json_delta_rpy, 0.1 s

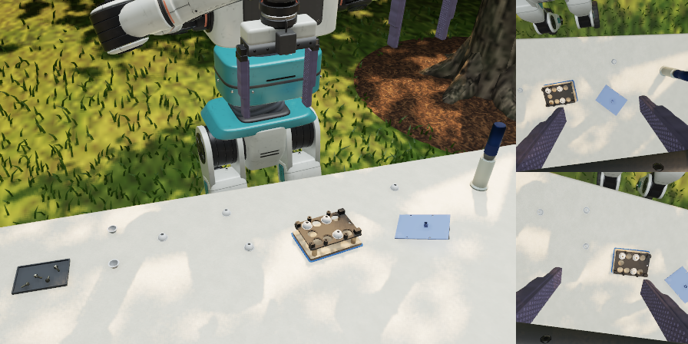R 421 -130 371, 0 0 -100, 1 100 0, 118. L 393 197 455, 0 0 -100, -1 100 0, 109. Base. Camera 1190 -456 831, -75 28 -60, 35 94 0

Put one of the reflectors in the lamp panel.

{"right": {"position": {"x": 0.0, "y": -2.0, "z": -14.3}, "rotation": {"roll": 0.0, "pitch": 0.0, "yaw": -2.4}, "grip": 0.69}, "left": {"position": {"x": -1.0, "y": 2.3, "z": -13.7}, "rotation": {"roll": 0.0, "pitch": 0.0, "yaw": 1.4}, "grip": 0.62}}
